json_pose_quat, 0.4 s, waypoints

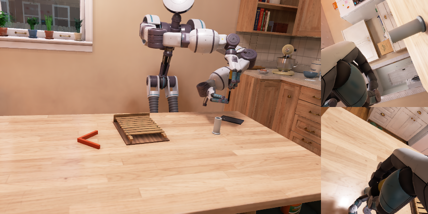R 777 135 271, -13 -1 -99, 96 -26 -13, 21, tips 22 39 152, 33 79 154, 9 81 154. L 782 135 167, 77 64 -7, -64 75 -18, 0, tips 26 -50 133, 28 -65 135, 9 -56 82. Base. Camera 2050 -702 539, -91 30 -29, 29 96 8
{"right": {"position": [0.777, 0.135, 0.271], "rotation": [0.037, -0.792, -0.607, 0.057], "gripper": 0.021, "thumb": [0.022, 0.039, 0.152], "index": [0.033, 0.079, 0.154], "middle": [0.009, 0.081, 0.154]}, "left": {"position": [0.782, 0.135, 0.167], "rotation": [0.659, -0.310, 0.663, 0.172], "gripper": 0.000, "thumb": [0.026, -0.050, 0.133], "index": [0.028, -0.065, 0.135], "middle": [0.009, -0.056, 0.082]}, "base": [0.000, 0.000, 0.000]}

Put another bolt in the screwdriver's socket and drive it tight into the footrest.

{"right": {"position": [0.777, 0.135, 0.270], "rotation": [0.036, -0.792, -0.607, 0.057], "gripper": 0.006, "thumb": [0.022, 0.062, 0.144], "index": [0.032, 0.073, 0.153], "middle": [0.009, 0.067, 0.148]}, "left": {"position": [0.782, 0.135, 0.165], "thumb": [0.023, -0.052, 0.132], "index": [0.028, -0.064, 0.134], "middle": [0.009, -0.055, 0.083]}}
